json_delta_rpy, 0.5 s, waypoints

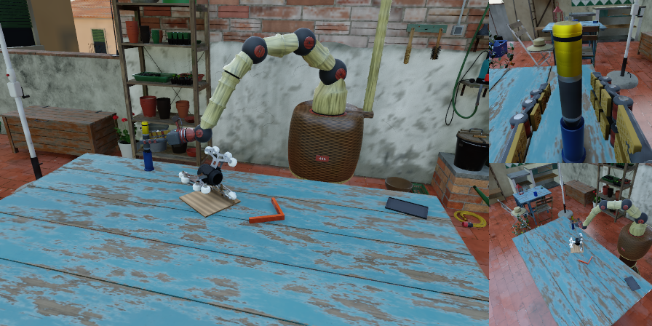R 408 -796 155, 3 -98 -20, -100 -3 0, 56. Base. Camera 1643 -17 664, -89 -22 -41, -25 97 2

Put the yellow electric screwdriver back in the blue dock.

{"arm": {"position": {"x": 0.3, "y": 19.3, "z": 5.2}}}
